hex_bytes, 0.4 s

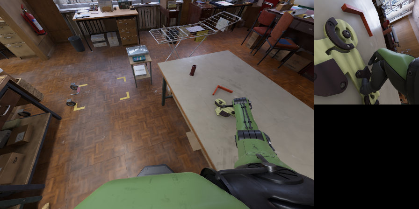R 609 677 425, 40 89 -22, 48 0 88, 31, tips 16 15 107, 16 77 108, 6 44 71, -10 41 63. Base. Head -5 54. Camera 1448, 0 81 59, 100 0 0

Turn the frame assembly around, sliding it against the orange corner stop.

7307FF662831788840B058008008008008008008007F680E8007FE80C800800800800800
